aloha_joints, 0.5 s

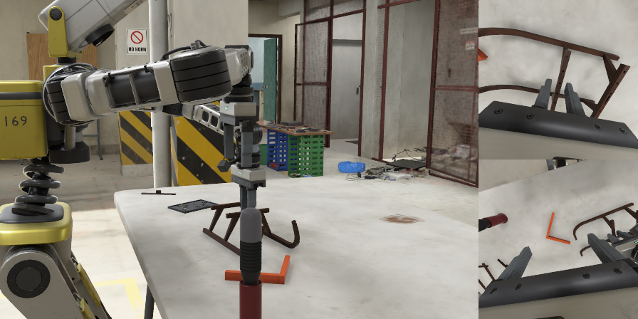R joints 102 54 -90 117 -79 96 -116, 381 -201 272, 0 0 -100, 0 100 0, 110. L joints 85 10 -104 74 -91 74 -107, 484 16 87, 0 0 -100, -16 99 0, 26. Torso joints 413. Base. Camera 27 -1250 447, 32 93 -16, 95 -32 0
[1.481, 0.181, -1.821, 1.291, -1.587, 1.286, -1.859, 0.24, 1.784, 0.936, -1.564, 2.046, -1.376, 1.669, -2.020, 1.00, 0.413, 0.000, 0.000, 0.000]

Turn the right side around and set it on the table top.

[1.484, 0.183, -1.819, 1.294, -1.586, 1.289, -1.858, 0.00, 1.784, 0.937, -1.563, 2.047, -1.376, 1.669, -2.019, 1.00, 0.413, 0.000, 0.000, 0.000]
